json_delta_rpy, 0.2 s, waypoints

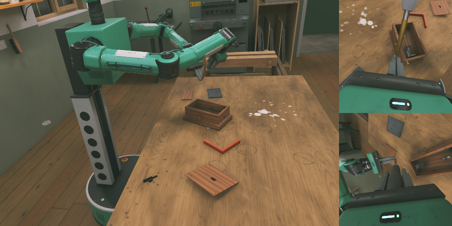R 628 120 325, -39 48 -78, 50 -60 -63, 35. L 552 211 197, 43 -51 -74, -77 -64 0, 2. Base. Camera 738 -1306 801, -23 85 -48, 97 21 -10

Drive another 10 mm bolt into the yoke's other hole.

{"right": {"position": {"x": -0.5, "y": 2.0, "z": -1.1}, "rotation": {"roll": 0.1, "pitch": 0.0, "yaw": 0.0}, "grip": 0.00}, "left": {"position": {"x": -0.1, "y": 0.2, "z": 0.1}, "grip": 0.00}, "base": {"forward": 0.0, "left": 0.1, "turn_left": 0.0}}
